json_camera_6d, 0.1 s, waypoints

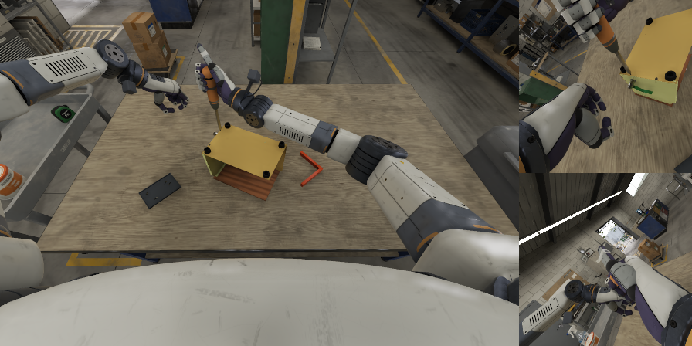R -201 -270 521, -98 3 -20, -11 -92 38, 0, tips 67 95 79, 22 41 77, 5 36 73, -11 33 69, -29 43 75. L -294 -221 670, 0 53 85, -86 43 -27, 5, tips 17 -33 107, 18 -61 107, 6 -44 74, -10 -41 66, -22 -39 60. Base. Head 0 58. Camera 718, 0 -53 -85
{"right": {"position": [-0.201, -0.270, 0.521], "rotation": [0.172, -0.394, -0.903, -0.106, -0.919, 0.381], "gripper": 0.000, "thumb": [0.067, 0.095, 0.079], "index": [0.022, 0.041, 0.077], "middle": [0.005, 0.036, 0.073], "ring": [-0.011, 0.033, 0.069], "little": [-0.029, 0.043, 0.075]}, "left": {"position": [-0.294, -0.221, 0.670], "rotation": [0.505, 0.731, -0.459, -0.863, 0.426, -0.271], "gripper": 0.005, "thumb": [0.017, -0.033, 0.107], "index": [0.018, -0.061, 0.107], "middle": [0.006, -0.044, 0.074], "ring": [-0.010, -0.041, 0.066], "little": [-0.022, -0.039, 0.060]}, "base": [0.000, 0.000, 0.000], "head": [-0.001, 1.011]}

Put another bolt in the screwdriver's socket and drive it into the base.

{"right": {"position": [-0.201, -0.270, 0.520], "rotation": [0.173, -0.395, -0.902, -0.108, -0.918, 0.382], "gripper": 0.000, "thumb": [0.064, 0.096, 0.080], "index": [0.021, 0.041, 0.073], "middle": [0.005, 0.038, 0.066], "ring": [-0.011, 0.035, 0.064], "little": [-0.029, 0.043, 0.072]}, "left": {"position": [-0.294, -0.221, 0.669], "rotation": [0.508, 0.730, -0.458, -0.861, 0.430, -0.270], "gripper": 0.004, "thumb": [0.017, -0.032, 0.107], "index": [0.018, -0.061, 0.107], "middle": [0.006, -0.044, 0.074], "ring": [-0.010, -0.041, 0.066], "little": [-0.021, -0.039, 0.060]}, "base": [0.000, 0.000, 0.000], "head": [-0.002, 1.011]}
